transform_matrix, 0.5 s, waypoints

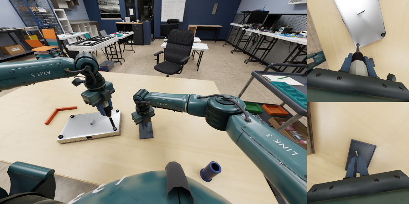R 452 127 33, 0 0 -100, 71 -71 0, 10. L 397 279 191, 0 0 -100, 96 -29 0, 33. Base. Head 10 41. Camera 113 15 522, 74 13 -66, 17 -98 0
right matrix: 0.708 0.707 0.000 0.452 0.707 -0.708 0.001 0.127 0.000 -0.001 -1.000 0.033; gripper: 0.010
left matrix: 0.290 0.957 -0.002 0.397 0.957 -0.290 -0.004 0.279 -0.004 0.000 -1.000 0.191; gripper: 0.033
base: 0.000 0.000 0.000
head: 0.174 0.715

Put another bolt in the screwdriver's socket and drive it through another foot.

right matrix: 0.708 0.707 0.000 0.452 0.707 -0.708 0.001 0.126 0.001 -0.001 -1.000 0.034
left matrix: 0.290 0.957 -0.001 0.398 0.957 -0.290 -0.003 0.279 -0.003 0.000 -1.000 0.185; gripper: 0.000
head: 0.171 0.715
